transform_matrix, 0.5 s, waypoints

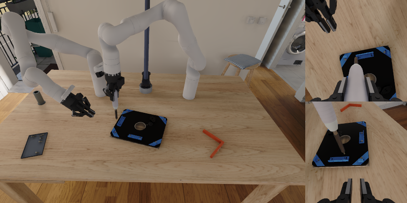R 414 -290 137, 7 75 -65, 97 -22 -14, 13. L 394 -149 249, 0 -5 -100, -90 44 -2, 30. Camera 1072 28 783, -77 2 -64, 0 100 4
right matrix: 0.249 0.966 0.071 0.414 0.621 -0.216 0.753 -0.290 0.743 -0.143 -0.654 0.137; gripper: 0.013
left matrix: -0.442 -0.897 -0.005 0.394 -0.896 0.442 -0.045 -0.149 0.043 -0.016 -0.999 0.249; gripper: 0.030

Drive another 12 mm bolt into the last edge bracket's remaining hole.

right matrix: 0.585 0.810 0.053 0.428 0.566 -0.454 0.688 -0.326 0.581 -0.372 -0.724 0.131
left matrix: -0.443 -0.897 0.000 0.389 -0.897 0.443 -0.002 -0.147 0.002 0.000 -1.000 0.208; gripper: 0.000
